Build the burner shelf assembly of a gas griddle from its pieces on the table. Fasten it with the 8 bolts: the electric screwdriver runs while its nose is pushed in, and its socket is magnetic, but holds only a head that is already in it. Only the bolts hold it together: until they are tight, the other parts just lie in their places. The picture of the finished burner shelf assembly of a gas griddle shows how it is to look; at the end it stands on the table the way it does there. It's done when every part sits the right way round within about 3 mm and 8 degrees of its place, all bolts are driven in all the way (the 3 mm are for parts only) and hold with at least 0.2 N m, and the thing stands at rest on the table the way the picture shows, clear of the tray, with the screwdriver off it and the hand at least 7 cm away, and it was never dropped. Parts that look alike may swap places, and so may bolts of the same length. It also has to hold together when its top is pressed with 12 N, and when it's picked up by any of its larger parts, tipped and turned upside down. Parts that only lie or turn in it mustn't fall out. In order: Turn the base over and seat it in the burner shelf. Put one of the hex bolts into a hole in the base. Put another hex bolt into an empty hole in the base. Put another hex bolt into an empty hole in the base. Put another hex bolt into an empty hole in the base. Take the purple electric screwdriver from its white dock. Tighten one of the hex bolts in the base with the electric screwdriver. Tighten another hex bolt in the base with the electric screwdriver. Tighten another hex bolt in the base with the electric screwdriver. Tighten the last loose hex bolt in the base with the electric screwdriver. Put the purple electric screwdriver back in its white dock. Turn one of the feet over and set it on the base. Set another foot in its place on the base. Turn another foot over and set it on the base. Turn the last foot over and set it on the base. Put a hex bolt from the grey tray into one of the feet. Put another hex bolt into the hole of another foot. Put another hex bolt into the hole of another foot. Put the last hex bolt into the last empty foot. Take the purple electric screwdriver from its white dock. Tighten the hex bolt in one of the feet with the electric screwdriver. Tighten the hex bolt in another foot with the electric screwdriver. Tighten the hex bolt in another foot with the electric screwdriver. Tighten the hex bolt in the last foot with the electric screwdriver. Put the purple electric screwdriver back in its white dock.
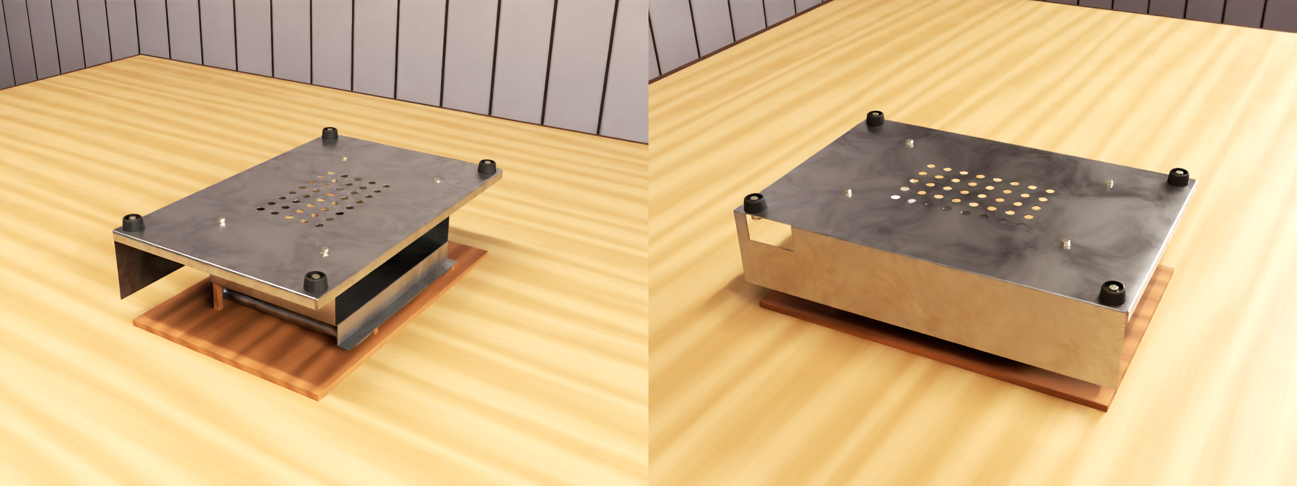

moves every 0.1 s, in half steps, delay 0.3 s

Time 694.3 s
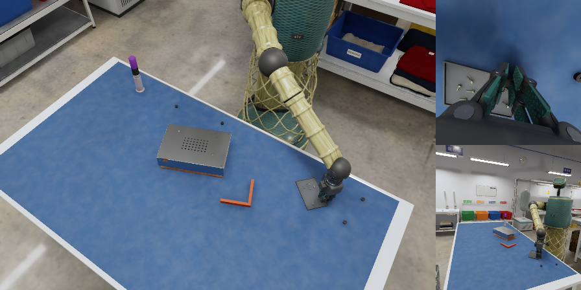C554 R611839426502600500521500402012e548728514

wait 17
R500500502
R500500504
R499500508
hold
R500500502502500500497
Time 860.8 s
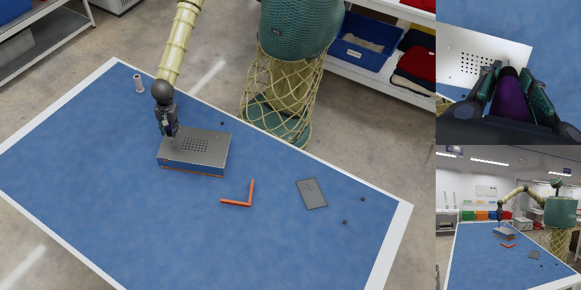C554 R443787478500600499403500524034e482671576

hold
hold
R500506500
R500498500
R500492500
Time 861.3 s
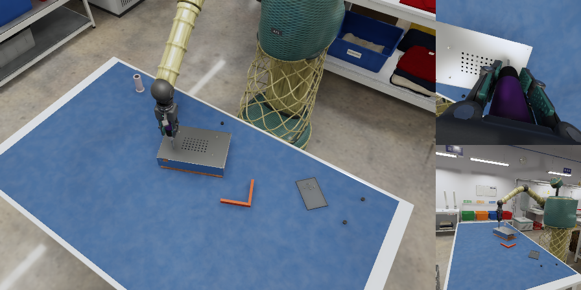C554 R443787478500600499403500524034e482671576

R500486498
R500480496
R501474492
R503476492
R500486496
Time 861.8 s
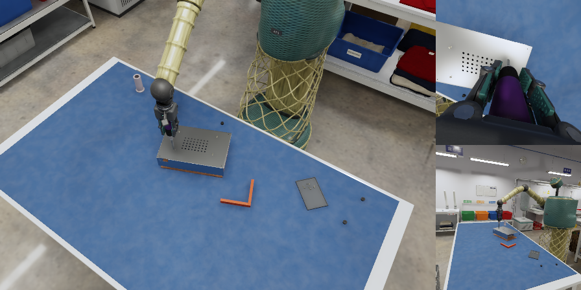C554 R442786478500600500403500524034e482671576

hold
hold
R502496500
hold
hold
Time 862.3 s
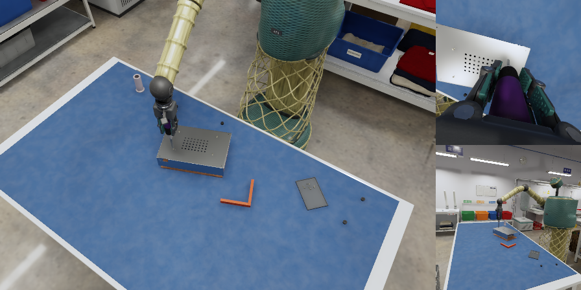C554 R442782476500600499403500524034e483670577

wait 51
R502494500
R510486501498498500500
R522480501498496502500
R542484501496494506500
R564492500494490508500
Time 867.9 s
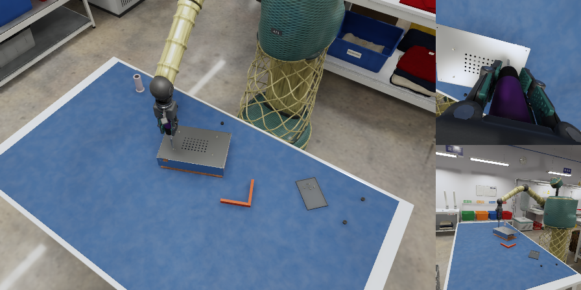C554 R442782476500600499403500524034e483670577

R582496501494488506500
R590496500494486506500
R592496500492486503500
R592498502492486501500
R588498502490486501500
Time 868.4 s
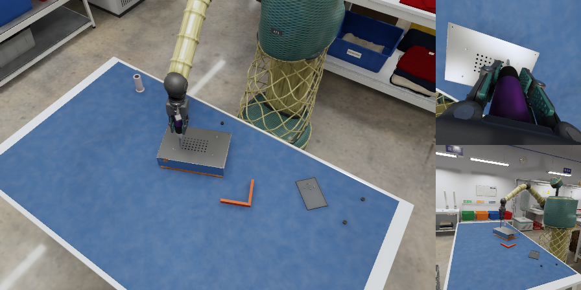C554 R456780477496600494401497517034e491661578

R582496501490488501500
R572496501490490499500
R558498502492492499500
R538502500494494500500
R520502499494498500500
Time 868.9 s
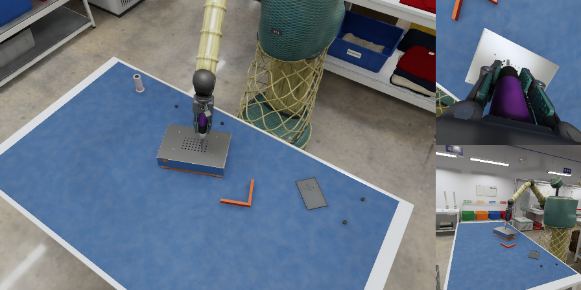C554 R480780477494599485400494504034e504652581

R508502499
hold
hold
hold
hold
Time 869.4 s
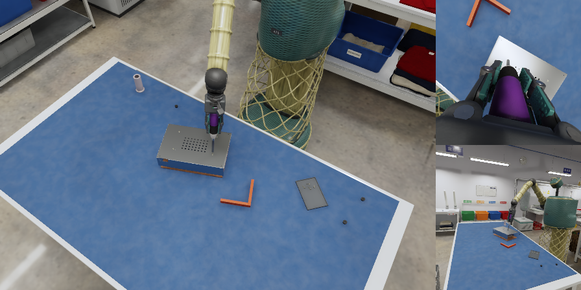C554 R489781477495598479400495500034e508650582

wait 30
R502498502
R502502506
R499506508
R500506506
R500506504
R500508500
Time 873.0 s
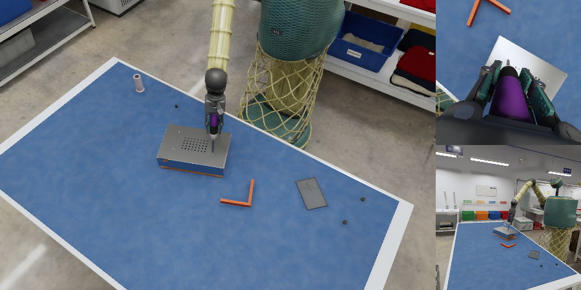C554 R489782477495598479400495500034e508650582

R500508498
R500506498
hold
hold
hold
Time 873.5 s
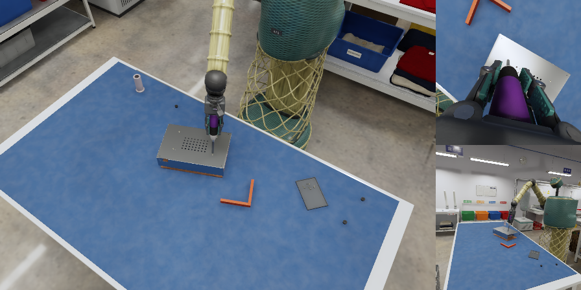C554 R489784478495598479400495500034e507651581

hold
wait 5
R500500502
hold
R500502500
R500502500
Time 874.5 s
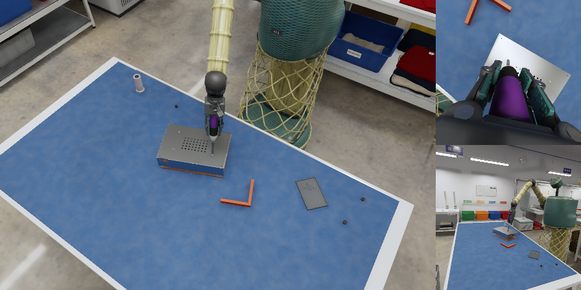C554 R489785477495598479400495500034e507651581

hold
hold
hold
hold
hold
